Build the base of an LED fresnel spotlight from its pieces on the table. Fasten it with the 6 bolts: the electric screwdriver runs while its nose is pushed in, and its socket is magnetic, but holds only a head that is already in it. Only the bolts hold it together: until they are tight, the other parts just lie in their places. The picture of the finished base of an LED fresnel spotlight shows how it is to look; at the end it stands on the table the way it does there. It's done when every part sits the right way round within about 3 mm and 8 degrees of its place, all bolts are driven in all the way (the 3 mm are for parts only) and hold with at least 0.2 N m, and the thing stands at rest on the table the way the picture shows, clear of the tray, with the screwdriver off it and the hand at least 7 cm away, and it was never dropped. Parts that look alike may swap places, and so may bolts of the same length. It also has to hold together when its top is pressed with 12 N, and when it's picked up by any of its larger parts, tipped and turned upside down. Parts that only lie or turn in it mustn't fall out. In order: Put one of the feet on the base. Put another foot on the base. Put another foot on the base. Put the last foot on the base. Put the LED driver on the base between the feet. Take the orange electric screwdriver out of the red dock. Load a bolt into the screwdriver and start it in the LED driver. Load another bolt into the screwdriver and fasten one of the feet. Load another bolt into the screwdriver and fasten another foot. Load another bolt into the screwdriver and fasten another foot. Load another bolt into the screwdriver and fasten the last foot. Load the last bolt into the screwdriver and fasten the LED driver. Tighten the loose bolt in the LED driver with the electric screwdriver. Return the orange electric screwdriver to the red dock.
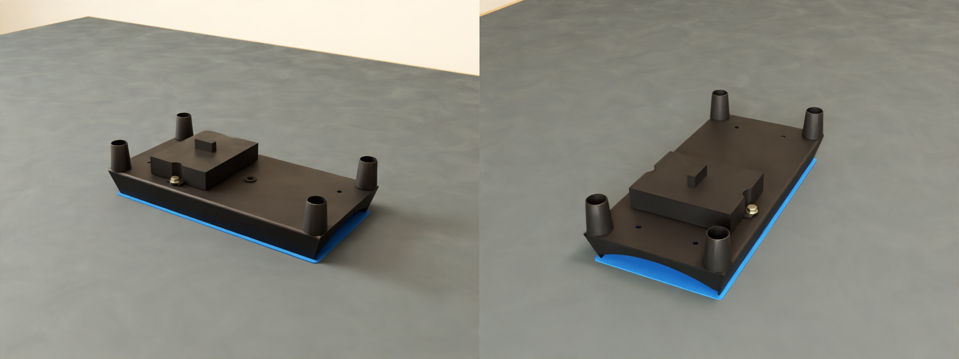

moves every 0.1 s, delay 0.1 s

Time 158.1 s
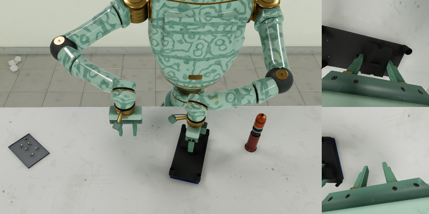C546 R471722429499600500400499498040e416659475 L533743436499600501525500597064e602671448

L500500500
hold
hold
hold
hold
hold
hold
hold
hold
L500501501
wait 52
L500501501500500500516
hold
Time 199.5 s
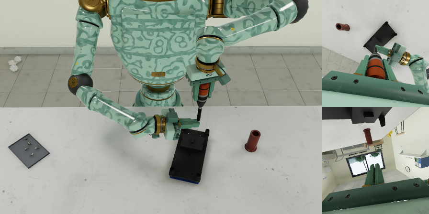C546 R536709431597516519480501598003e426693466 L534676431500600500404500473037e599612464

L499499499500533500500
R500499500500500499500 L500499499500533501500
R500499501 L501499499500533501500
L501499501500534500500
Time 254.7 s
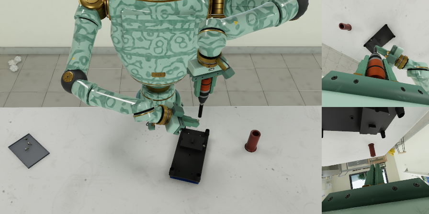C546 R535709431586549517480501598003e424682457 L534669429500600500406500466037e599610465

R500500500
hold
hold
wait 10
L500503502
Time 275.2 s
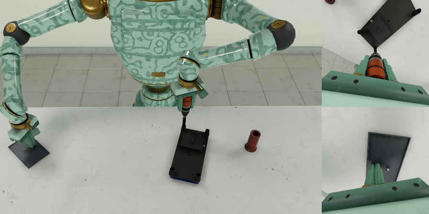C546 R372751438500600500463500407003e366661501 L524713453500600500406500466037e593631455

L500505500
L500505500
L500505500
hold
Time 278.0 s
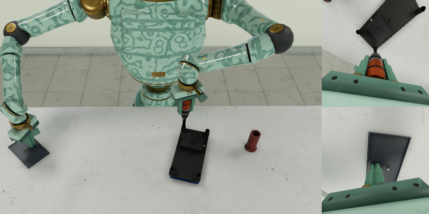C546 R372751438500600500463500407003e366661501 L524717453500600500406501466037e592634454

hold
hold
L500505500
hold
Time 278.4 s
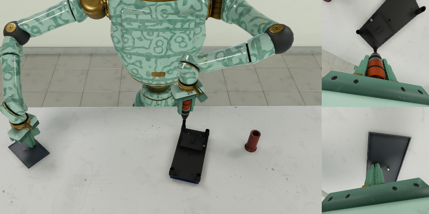C546 R372751438500600500463500407003e366661501 L524717453500600500406501466037e592634454

hold
hold
hold
L500504500
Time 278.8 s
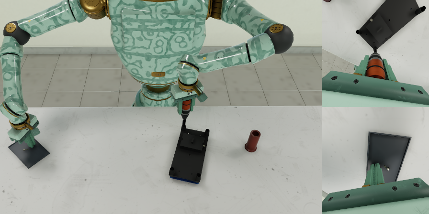C546 R372751438500600500463500407003e366661501 L524717453501600500406501466037e592634454

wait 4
Le483471497
Re500497498
hold
hold
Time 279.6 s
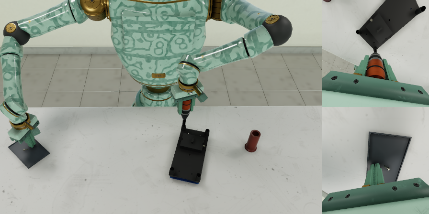C546 R372751438500600500463500407003e366661501 L524717453500600500406501466037e588626454

hold
hold
hold
hold
hold
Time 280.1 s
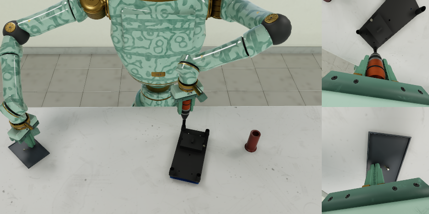C546 R372751438500600499463499407003e366660500 L524717453501600500406501466037e588625454

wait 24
R500500500
R500493500 L500500500
R500484500 L501495500
R506472500500506499500 L501491500
R516464501501513498500 L500487500
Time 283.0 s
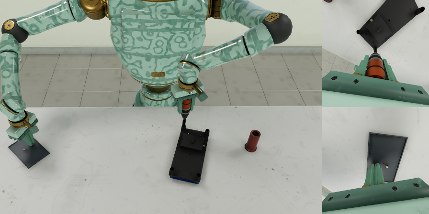C546 R372747438500600500462500407003e365658501 L524715453500600501406500466037e588624454

R529469500502523497500 L500476499
R541480498502533496500 L501468498
R549488496503539495500 L504462491
R552491496504541494500 L508459482
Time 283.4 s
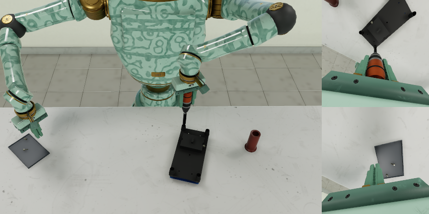C546 R386735437505600500429504430003e364654502 L525704452500600500406500466037e590618457

R552491496505541495500 L511457476e514483514
R552491496506540495500 L512456473
R553492497507540494500 L513456472
R552494499508538494500 L512458473
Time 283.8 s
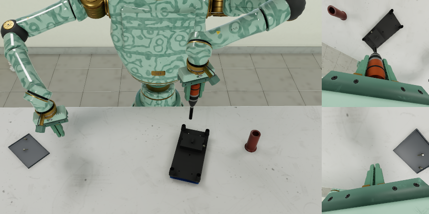C546 R410731435513599503402513485003e367656496 L529685441500600500406500466037e596609463

R551491498508536493500 L509462475
R552489497509534492500 L508468478
R554490497510531491500 L506479484
R555491498511528490500 L504490489
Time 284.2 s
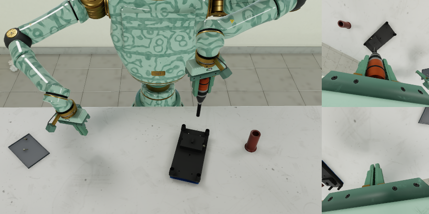C546 R433727434526596505411522540003e372659487 L534670431500600500406500466037e597604467

R553490499512526488500 L502497495
R552489498512523487500
R552489498512520486500
R554489498513518485500
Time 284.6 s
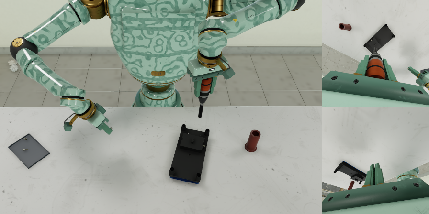C546 R457723433545589510436524573003e379663479 L534669429500600500406500466037e597603467

R555488497513515483500e517513483
R554488496512512482500
R554487495512510481500
R552486496512509480500
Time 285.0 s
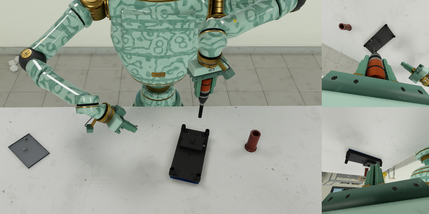C546 R478719432565575514457521588003e387669471 L534670429500600500406500466037e597604467

R553487497512508479500
R552488496511506479500
R552487496512505479500 L500499500
R550487496512505479500
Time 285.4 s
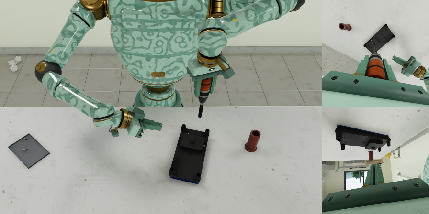C546 R504712430587545518474512596003e399679467 L534669429500600500406500466037e597604467

R547489498511504482500
R544492499509503486500
R540497501506502491500
R535501504503501494500
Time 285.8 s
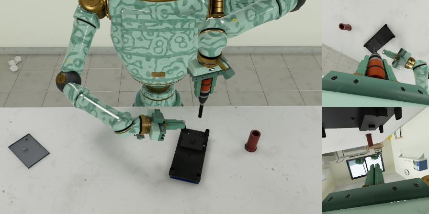C546 R525708429596520520479502598003e416690466 L534669429500600500406500466037e597604467

R526503505
R517503504
R508502502
hold
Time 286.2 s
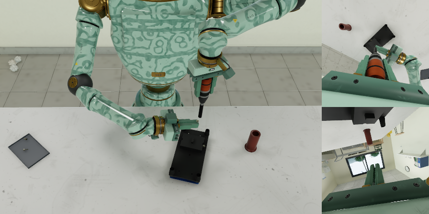C546 R535709431597516520480501598003e426693466 L534669429500600500406500466037e597604467

hold
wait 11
L500500501
L499505503
L499510504
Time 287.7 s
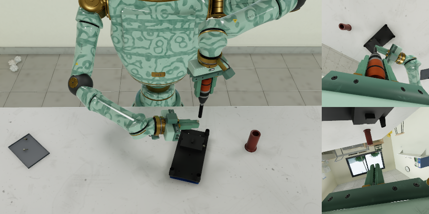C546 R535709431597516519480501598003e426693466 L534670429500600500406500466037e597604467

L499511504
L499510504
L500507503
R500498501 L500505502
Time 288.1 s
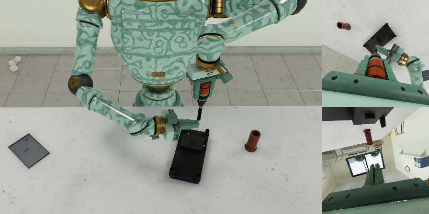C546 R535709431597516519480501598003e426693466 L534674430500600500406500466037e597606466

L500504501
L500503501
R500499500
hold
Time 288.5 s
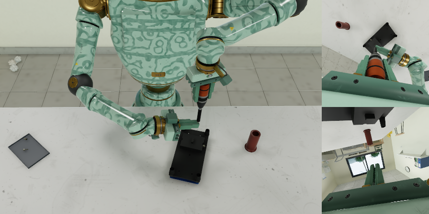C546 R535709431597516519480501598003e426693466 L534677430500600500406500466037e597607465

hold
hold
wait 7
L501500500500503500500
L501500500500508500500
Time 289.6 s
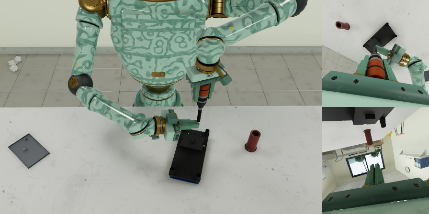C546 R535709431597517519480501598003e426693466 L534677430500600500406500467037e597607465

L501500501500517499500
L501500502500526499500
L500500503500531500500
L498500502500533500500
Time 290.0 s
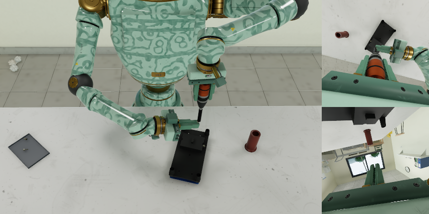C546 R536709431597517519480501598003e426693466 L534677431500600500400500490037e599610465

L497500501500535500500
L497500500500535500500
L499501500500534500500
L501500500500533500500
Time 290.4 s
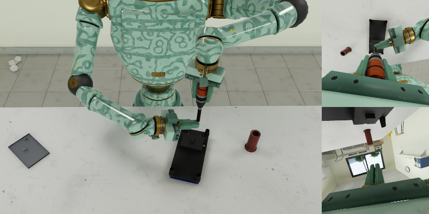C546 R535709431597516519480501598003e426693466 L534677432500600500409500542037e600615463

L501500500500529500500
L501500501500522500500
hold
L500500501500499499500
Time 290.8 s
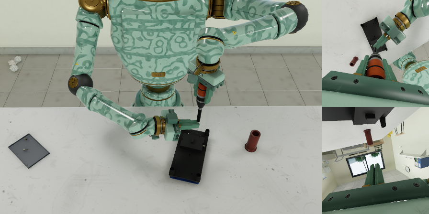C546 R536709431597516519480501598003e426693466 L534677432499600500436500577037e601620462

L500500501500495499500
hold
hold
hold
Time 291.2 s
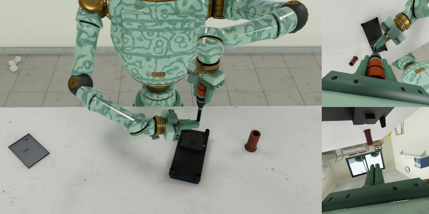C546 R536709431597516519480501598003e426693466 L534677432499600500433500574037e601619462

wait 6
L500500502500497500500
L501499503500493500500
L500499502500484499500
L498500500501474499500
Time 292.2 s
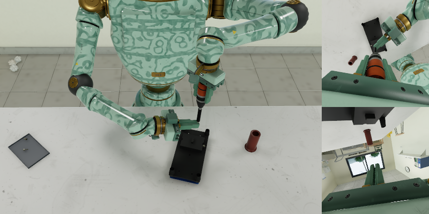C546 R536709431597516520480501598003e426693466 L534677432499600499430500571037e601619463

L498500499501468499500
L499499499500466500500
L501499500500466500500
L503499501500467500500
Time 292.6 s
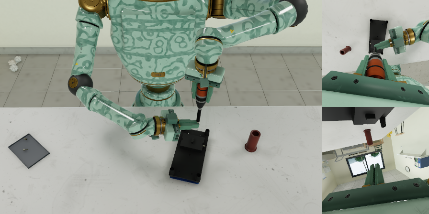C546 R535709431597516519480501598003e426693466 L533677431500600500405500532037e599614463

L502498501500466500500
L501498502500466500500
L500498502500471499500
L499498502500477499500
